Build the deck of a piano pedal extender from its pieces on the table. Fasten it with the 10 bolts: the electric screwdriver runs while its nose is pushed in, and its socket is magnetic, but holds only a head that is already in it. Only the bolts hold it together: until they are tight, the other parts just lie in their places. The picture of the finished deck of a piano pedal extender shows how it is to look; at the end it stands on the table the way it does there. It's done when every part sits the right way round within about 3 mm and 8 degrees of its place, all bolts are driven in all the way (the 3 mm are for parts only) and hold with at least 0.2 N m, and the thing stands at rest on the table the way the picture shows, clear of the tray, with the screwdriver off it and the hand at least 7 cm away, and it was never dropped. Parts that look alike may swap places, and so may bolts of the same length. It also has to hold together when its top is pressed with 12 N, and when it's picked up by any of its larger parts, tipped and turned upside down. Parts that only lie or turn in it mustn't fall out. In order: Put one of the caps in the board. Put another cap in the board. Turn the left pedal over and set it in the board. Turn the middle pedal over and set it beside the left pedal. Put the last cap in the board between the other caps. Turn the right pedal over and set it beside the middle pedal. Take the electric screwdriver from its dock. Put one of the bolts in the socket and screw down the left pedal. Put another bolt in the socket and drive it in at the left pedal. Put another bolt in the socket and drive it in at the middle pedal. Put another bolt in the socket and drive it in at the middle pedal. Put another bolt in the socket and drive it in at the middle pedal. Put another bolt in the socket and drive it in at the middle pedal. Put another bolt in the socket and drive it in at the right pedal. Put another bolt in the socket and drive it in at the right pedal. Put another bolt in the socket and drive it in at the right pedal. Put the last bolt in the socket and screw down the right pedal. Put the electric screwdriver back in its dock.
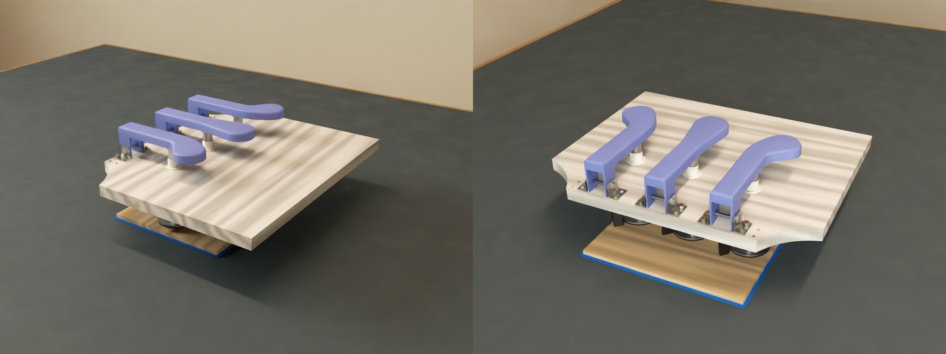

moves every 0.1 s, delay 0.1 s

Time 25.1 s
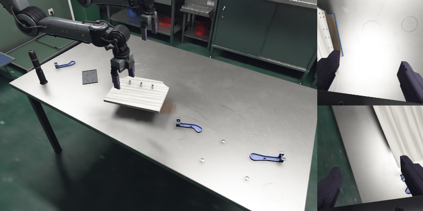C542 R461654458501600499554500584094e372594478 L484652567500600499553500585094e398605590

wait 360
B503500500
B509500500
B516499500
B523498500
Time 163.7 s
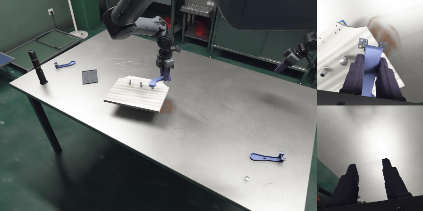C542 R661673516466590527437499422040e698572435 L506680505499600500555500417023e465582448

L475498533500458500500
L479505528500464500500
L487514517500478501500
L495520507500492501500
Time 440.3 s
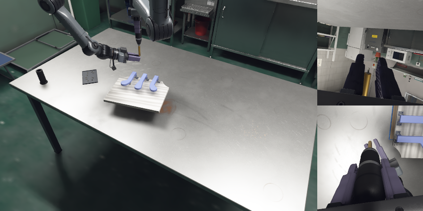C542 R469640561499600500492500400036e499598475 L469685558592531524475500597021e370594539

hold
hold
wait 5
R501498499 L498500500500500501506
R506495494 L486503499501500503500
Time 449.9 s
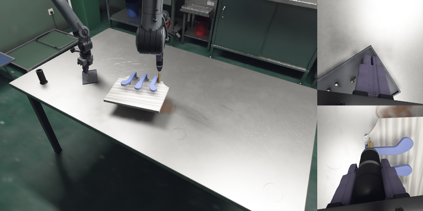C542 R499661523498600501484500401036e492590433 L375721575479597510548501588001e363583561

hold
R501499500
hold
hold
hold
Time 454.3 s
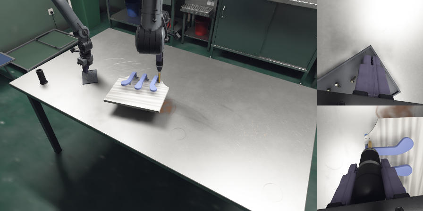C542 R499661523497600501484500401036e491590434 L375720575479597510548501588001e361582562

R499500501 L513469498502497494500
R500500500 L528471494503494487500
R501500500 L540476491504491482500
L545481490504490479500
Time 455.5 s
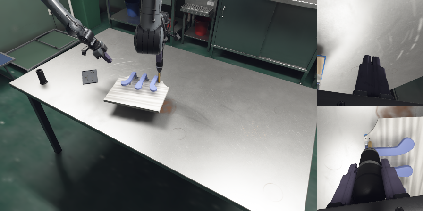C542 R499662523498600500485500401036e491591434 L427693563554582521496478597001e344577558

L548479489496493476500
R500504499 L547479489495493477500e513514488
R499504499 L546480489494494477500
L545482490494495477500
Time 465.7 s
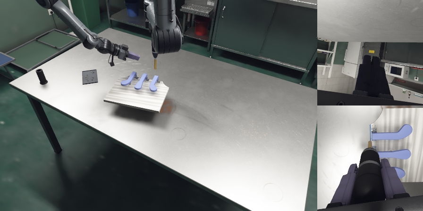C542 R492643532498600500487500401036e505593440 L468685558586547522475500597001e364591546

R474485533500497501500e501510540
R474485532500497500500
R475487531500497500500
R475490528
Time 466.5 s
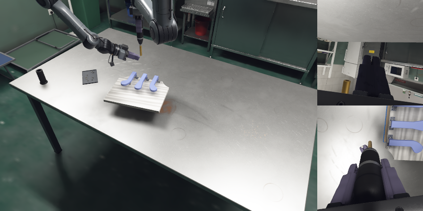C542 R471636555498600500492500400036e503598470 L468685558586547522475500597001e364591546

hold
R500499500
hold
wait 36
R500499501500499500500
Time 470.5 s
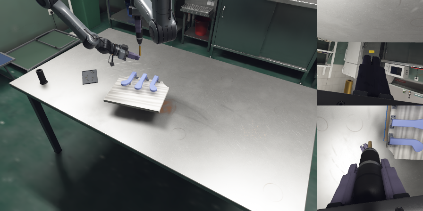C542 R471636555498600500492500400036e503598470 L468685558586547522475500597001e364591546

R498501508500491500500
R496502516500482500500
R495503517500482500500
R497504512500487500500
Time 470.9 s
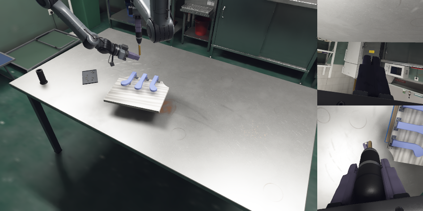C542 R469637559498600500512500401036e499598474 L468685558586547522475500597001e364591546

hold
R500500501500498500500 L500499500
L500499500
hold
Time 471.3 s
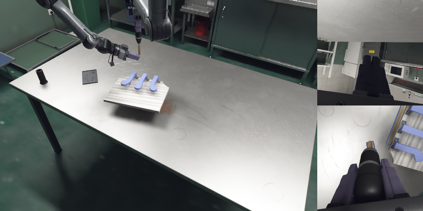C542 R469638561498600499519500402036e498598475 L468685558586547522475500597001e364591546

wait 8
R500499501
hold
R500499501
R500500500
hold
R500500500
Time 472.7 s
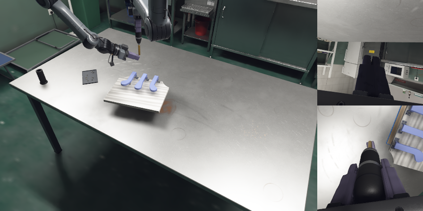C542 R469639561498600499518500402036e498598475 L468685558586547522475500597001e364591546

hold
hold
R500500500
hold
hold
R500500500
hold
R500501500
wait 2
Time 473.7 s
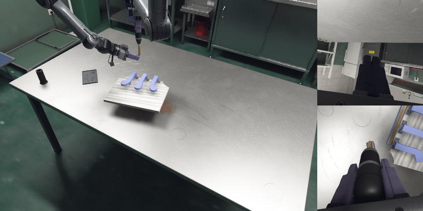C542 R468639561498600499518500402036e498598475 L468685558586547522475500597001e364591546

hold
hold
R500501501
hold
hold
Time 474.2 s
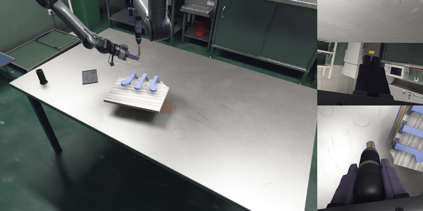C542 R468639561498600499518500402036e497598475 L468685558585547522475500597001e364591546

hold
hold
hold
hold
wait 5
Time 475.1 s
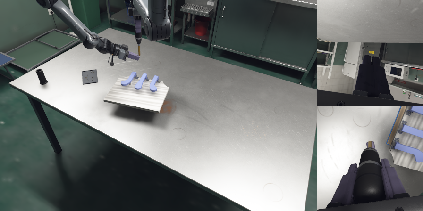C542 R468639561498600499518500402036e498598475 L468685558585547522475500597001e364591546

hold
hold
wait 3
R501500500
R502500501
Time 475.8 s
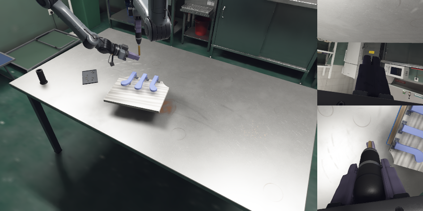C542 R469639561498600499518500402036e497598475 L468685558586547522475500597001e364591546

R501500501
hold
R499500500
R497500500
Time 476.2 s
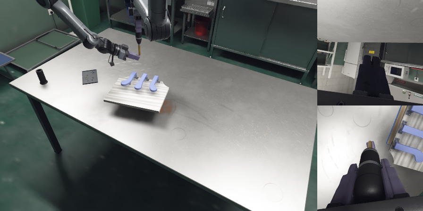C542 R469639561498600499518500402036e497598475 L468685558586547522475500597001e364591547

R497500500
hold
R501499499
R503499498
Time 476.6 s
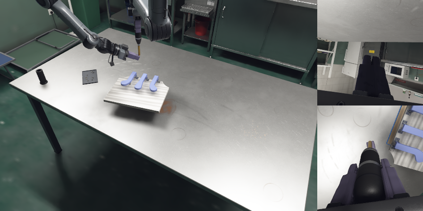C542 R468640561499600499518500402036e498598475 L468685558586547522475500597001e364591546

hold
hold
R499499502
R499499503
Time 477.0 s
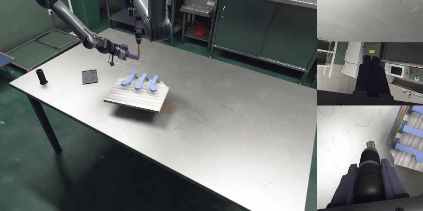C542 R469640561497600500518500402036e497598474 L468685558586547522475500597001e364591546

R499498503
hold
R500499500
R500499498
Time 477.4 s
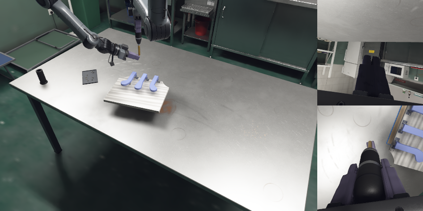C542 R468640561498600499518499402036e497598475 L468685558586547522475500597001e364591546

R500499499501500500500
hold
R501499500
hold
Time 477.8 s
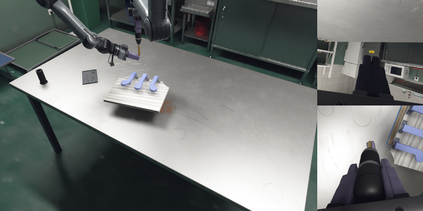C542 R468640561498600500518500402036e497598475 L468685558586547522475500597001e364591546

R500500500
hold
hold
hold
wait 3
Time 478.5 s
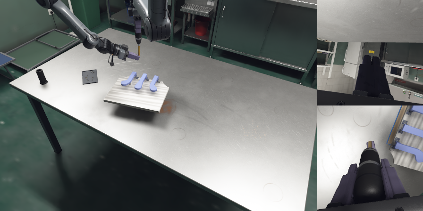C542 R468640561498600500518500402036e497598475 L468685558586547522475500597001e364591546

hold
hold
hold
hold
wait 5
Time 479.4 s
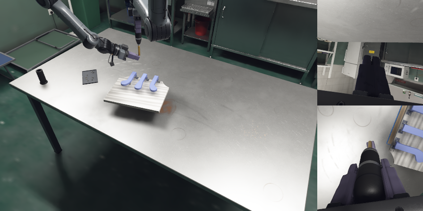C542 R468640561498600500518500402036e497598475 L468685558586547522475500597001e364591546

hold
hold
L500500500500500500520
hold
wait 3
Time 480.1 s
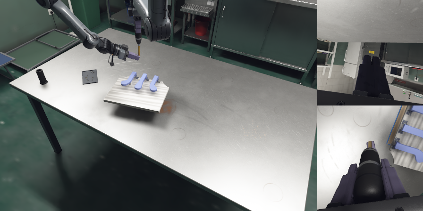C542 R468640561498600500518500402036e497598475 L468685558586547522475500597008e364591546

hold
hold
hold
hold
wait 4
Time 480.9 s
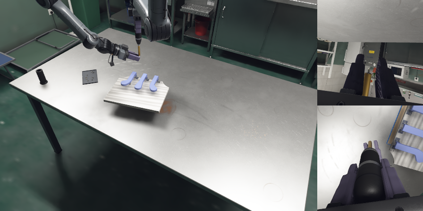C542 R468640561498600500518500402036e497598475 L468685558586547522475500597021e364591546

hold
hold
hold
hold
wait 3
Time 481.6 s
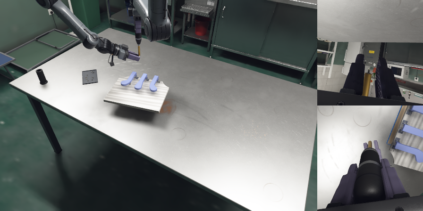C542 R468640561498600500518500402036e497598475 L468685558586547522475500597021e364591546

hold
hold
hold
hold
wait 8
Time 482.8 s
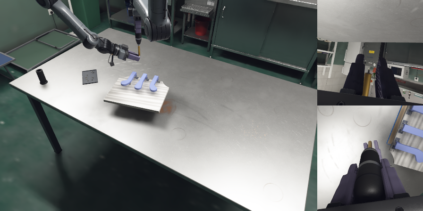C542 R468640561498600500518500402036e497598475 L468685558586547522475500597021e364591546

hold
R503497496500502500500 L492501499501501501506
R508494488500504500500 L478502497503502504500
R514496478500506500500 L464506498506504510500e478488512
R519504468500509500500 L457512502509507516500
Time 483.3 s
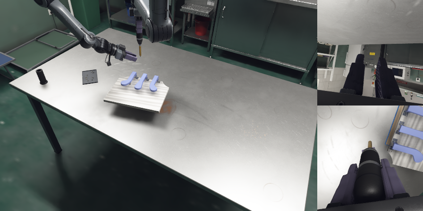C542 R472639556498600500513501401036e500598469 L459686557583552521479494598027e358588549

R524510463499511500500 L454515508511510520500
R525511462499512500500 L453515508511512522500
R523510463500512500500e513492460 L452514508510514522500
R524511463500511500500 L451514507509514522500
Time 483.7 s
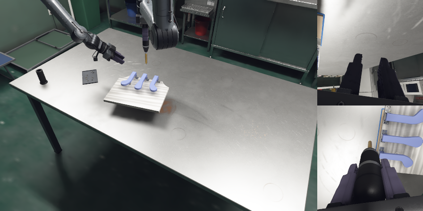C542 R482643539497600500495500400036e505596451 L438692561566573518502474597027e349580557

R521514468500509499500 L451515507508515522500e490483518
R514518477500507499500 L451515506507516522500
R508521489500504500500 L452513509506517521500
R503522496 L451513508505517521500
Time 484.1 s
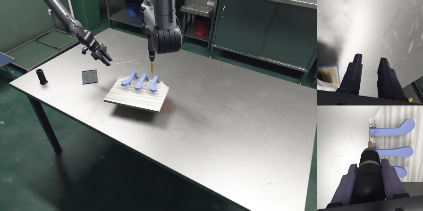C542 R489650529498600501485501401036e505593440 L419697564546587515530469590027e346575562

R500516499 L451513508503518521500
R500506500 L451513507502518521500e503490514
L451512507500518520500
L451512507499519520500
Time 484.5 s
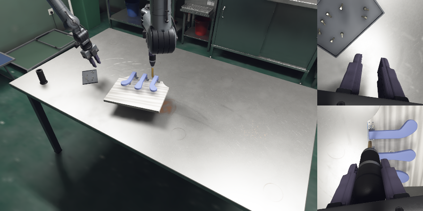C542 R489656529498600501484500401036e501593439 L396703568520597510562479576027e345570568

L456515506498518518500
L465519504497515515500
R501499500 L477523503498509510500
L490524501499504504500
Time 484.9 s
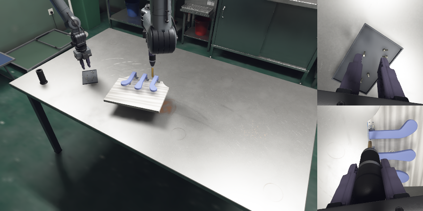C542 R489656529498600501484500401036e501593439 L379710571498600505581499558027e349570571

L498519499500501501500
hold
hold
L500500500
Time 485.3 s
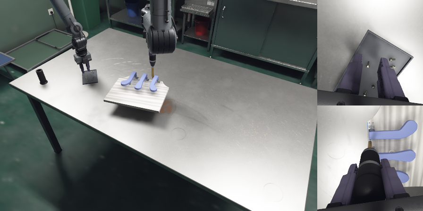C542 R489656529498600501485500401036e501593439 L377716571496600505582500557027e355576568

hold
hold
hold
hold
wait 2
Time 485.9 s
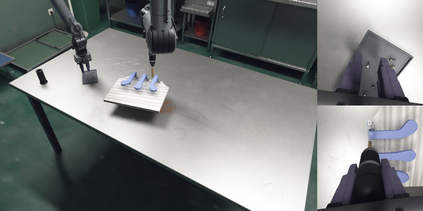C542 R489656529498600501485500401036e501593439 L377716571496600505582500557027e355576568

hold
hold
hold
hold
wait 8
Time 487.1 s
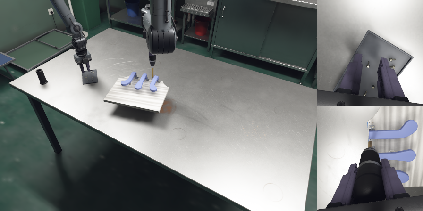C542 R489656529498600501485500401036e501593439 L377716571496600505582500557027e355576568

hold
hold
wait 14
R500499500 L500501500500500500481
R501503500 L500505500
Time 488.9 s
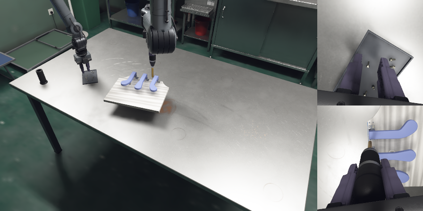C542 R489656529498600501485500401036e501593439 L377716571496600505582500557027e355576568

R501507499 L500510500
R501506499 L500511500
R501503500 L500509500
L499507501
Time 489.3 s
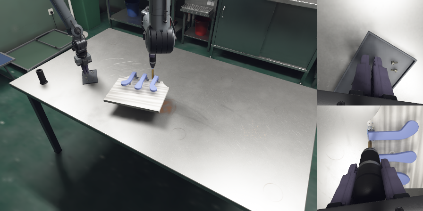C542 R490659529498600501485500401036e499593439 L377720571496600505582500557007e358579565

R500500500 L500505500
R501500499
R501501499 L500501500
L500501501
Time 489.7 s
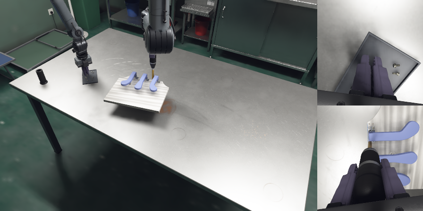C542 R490660528498600501484500401036e499593438 L377722570496600505582500557007e359580564

R500500500 L500502500
hold
hold
L501502500500500500493
R501500500
